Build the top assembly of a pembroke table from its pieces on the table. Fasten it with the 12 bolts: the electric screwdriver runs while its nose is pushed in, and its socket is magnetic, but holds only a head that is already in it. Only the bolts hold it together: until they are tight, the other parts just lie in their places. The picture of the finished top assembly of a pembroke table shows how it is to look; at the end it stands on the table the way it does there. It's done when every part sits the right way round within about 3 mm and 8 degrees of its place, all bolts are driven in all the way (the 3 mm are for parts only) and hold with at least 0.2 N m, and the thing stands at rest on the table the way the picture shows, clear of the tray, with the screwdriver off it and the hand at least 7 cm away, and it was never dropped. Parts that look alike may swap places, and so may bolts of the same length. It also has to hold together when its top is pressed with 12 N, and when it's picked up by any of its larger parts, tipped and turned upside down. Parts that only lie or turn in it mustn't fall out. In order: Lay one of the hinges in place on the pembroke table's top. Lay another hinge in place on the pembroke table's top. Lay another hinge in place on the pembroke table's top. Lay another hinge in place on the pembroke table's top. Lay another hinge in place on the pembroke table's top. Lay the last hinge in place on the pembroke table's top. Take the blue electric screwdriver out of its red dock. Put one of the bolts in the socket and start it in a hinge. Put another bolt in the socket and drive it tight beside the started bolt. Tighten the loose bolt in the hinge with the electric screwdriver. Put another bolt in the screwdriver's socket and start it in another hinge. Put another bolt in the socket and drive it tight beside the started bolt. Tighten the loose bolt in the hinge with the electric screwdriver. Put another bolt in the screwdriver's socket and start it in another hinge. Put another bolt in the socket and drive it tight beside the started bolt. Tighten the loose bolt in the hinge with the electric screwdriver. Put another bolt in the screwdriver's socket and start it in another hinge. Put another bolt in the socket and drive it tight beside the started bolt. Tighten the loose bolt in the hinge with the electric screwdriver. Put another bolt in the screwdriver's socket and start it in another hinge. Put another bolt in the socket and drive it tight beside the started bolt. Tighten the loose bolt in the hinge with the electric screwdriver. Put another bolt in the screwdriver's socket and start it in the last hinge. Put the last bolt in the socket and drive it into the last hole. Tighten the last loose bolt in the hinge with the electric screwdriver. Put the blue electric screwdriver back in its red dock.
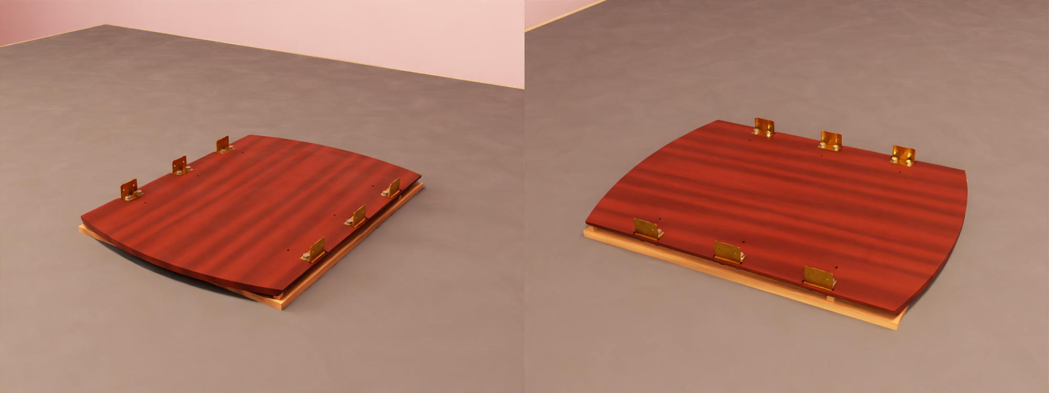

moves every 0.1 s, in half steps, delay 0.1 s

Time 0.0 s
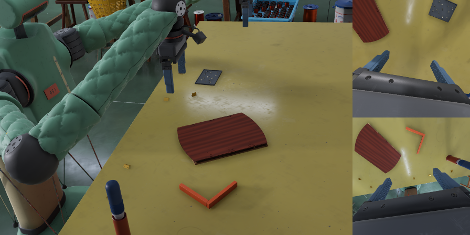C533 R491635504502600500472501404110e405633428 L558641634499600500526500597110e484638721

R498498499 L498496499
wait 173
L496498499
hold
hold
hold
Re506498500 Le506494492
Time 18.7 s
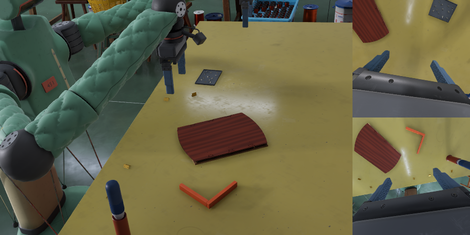C533 R491635504502600500472501404110e404630427 L558642634499600501525500597110e483634723

Re503488497 Le505484496
Re503482497 Le505480496
Re503488497 Le505484496
Re503486497 L498498501e505482496
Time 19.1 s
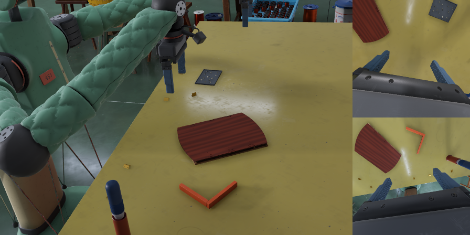C533 R491635504502600500472501404110e403625425 L558642634499600500525500597110e482629725

Re501486498 Le505482495
Re501482498 Le505480495
Re504484499 Le505480495
Re504482499 Le505478495
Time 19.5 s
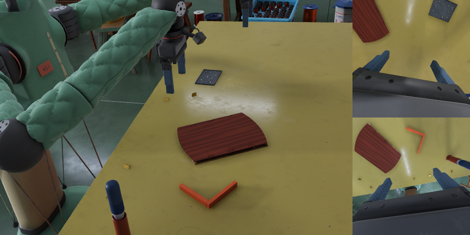C533 R491635504502600500472501404110e402621424 L558642634499600501525500597110e481625727

Re502482499 Le505478495
Re502480499 Le505478495
R498498499e502480499 Le505476495
Re502478499 Le505474495
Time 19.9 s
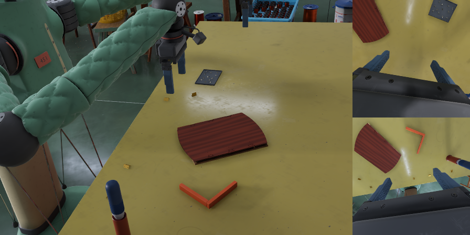C533 R491635504502600500472501404110e400616423 L558642635499600500525500597110e481619729

Re502480499 Le504476493
Re502480499 Le506476492
Re504480501 Le506474492
Re504476501 Le506472492
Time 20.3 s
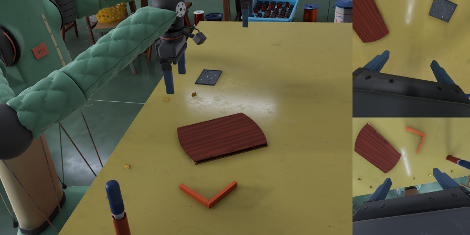C533 R491635504502600500472501404110e399610422 L558642635499600501525500597110e480613730

Re504478501 Le506476492
Re504480501 Le506476490
Re505480503 Le506476490
Re503480503 Le505476488
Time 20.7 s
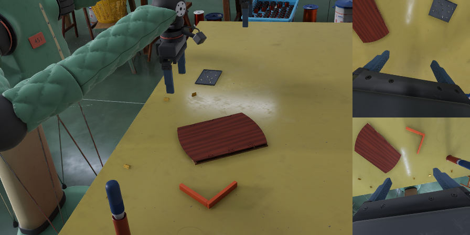C533 R491635504502600500473501404110e398604421 L558642634499600500526500597110e479606731

Re503480503 Le505478488
Re503480503 Le507478488
Re505480505 Le507478488
Re505482505 Le506480486
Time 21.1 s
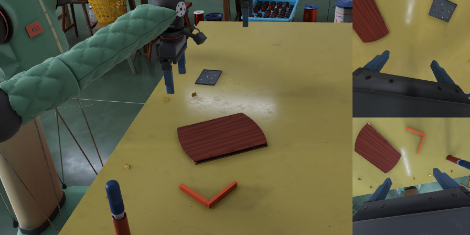C533 R491635504502600500472501404110e397599421 L558642635499600501525500597110e478600732

Re505484505 Le506480486
Re505484505 Le506482486
Re506484507 Le506484486
Le508484485
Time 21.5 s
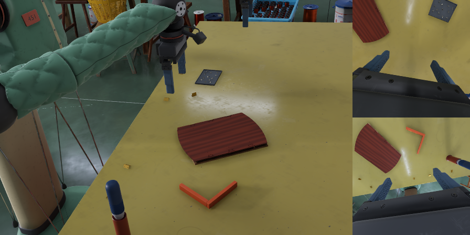C533 R491635504502600500472501404110e396594420 L558642635499600500525500597110e478595732

R496496499e506486507
L498494499
Re508488506 L498492499e508490483
hold
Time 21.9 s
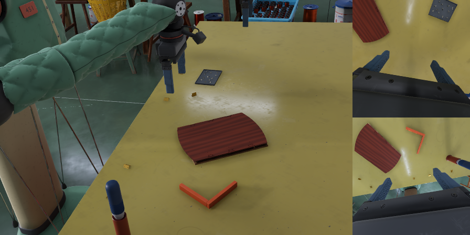C533 R491635504502600500472501404110e395590420 L558642634499600500525500597110e478590733

R500492500e508486508 Le508488483
hold
Re508490506 Le508490483
hold
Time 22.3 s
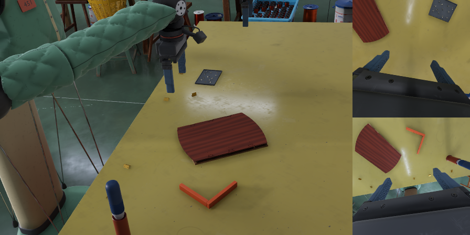C533 R491635504502600500472501404110e395587420 L558642635499600500525500597110e477588733

L498492499
R496498499
Le510496483
hold
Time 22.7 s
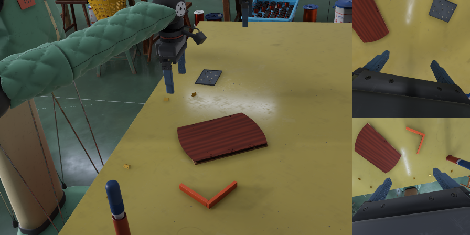C533 R491635504502600500472501404110e395586420 L558642634499600500525500597110e477587733

hold
hold
hold
hold
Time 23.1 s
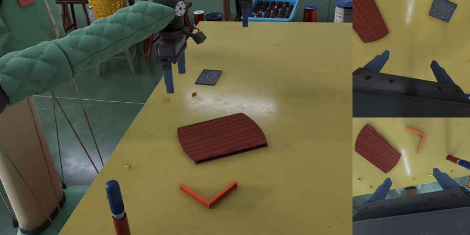C533 R491635504502600500472501404110e395585420 L558642634499600500525500597110e477586733

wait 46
R495496497500500500483
R485496490
R473494478500500500466
R457494464
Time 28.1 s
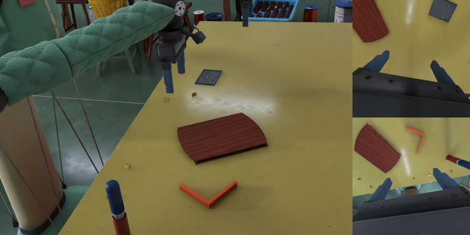C533 R490634504502600500472501404100e394585420 L558642634499600500525500597110e477586733

R442494450500500500482
R429500437
R423508432502500499485
R423518430
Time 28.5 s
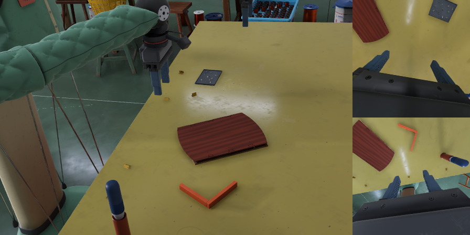C533 R479634494502600500473501404060e379584413 L558641634499600500525500597110e477586733

R423528432500500500493
R425536438
R427544439
R430550443
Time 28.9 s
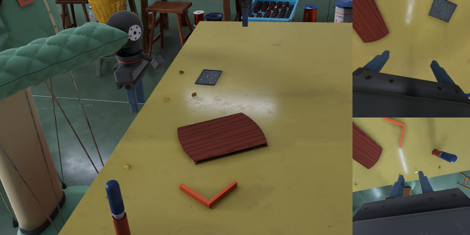C533 R463640479503600500473501404038e357583407 L558641634499600500525500597110e477586732

R433554446
R433562446
R436568447
R438570449
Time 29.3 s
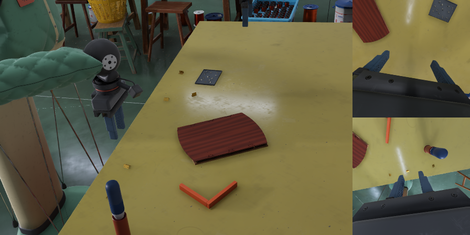C533 R448652467503600500473501404038e337583405 L558641634499600500525500597110e477586732

R441574450
R445576453
R448578456
R449578458
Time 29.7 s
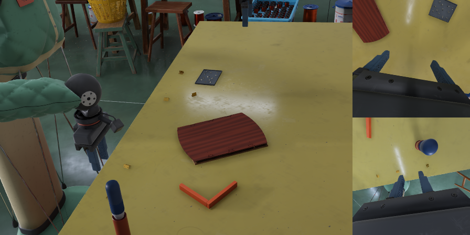C533 R436669456502600500473501404038e323582405 L558641634499600501525500597110e477586732

R449580458
R452582461
R457580464
R463570471
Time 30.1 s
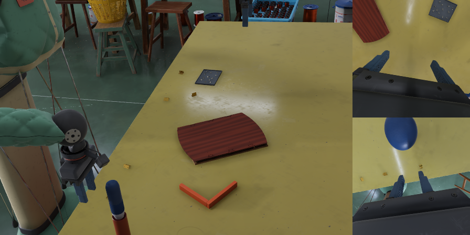C533 R426687447502600501473501404038e315581406 L558641634499600501525500597110e477586732

R468556476
R477540484
R485526490
R493508498
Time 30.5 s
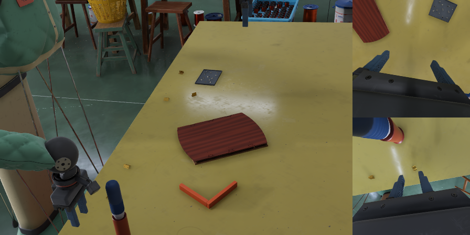C533 R419700441502600500473501404038e313582407 L558641634499600501525500597110e477586732

R496498501
hold
hold
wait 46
R499490502500506500500
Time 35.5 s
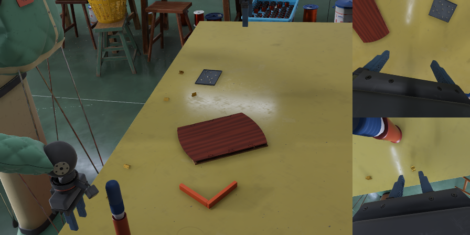C533 R418702440502600500473501404038e312582407 L558641634499600501525500597110e477586732

R499478502500518500500
R497460503500536500500
R495442504500554500500
R495426504500572500500
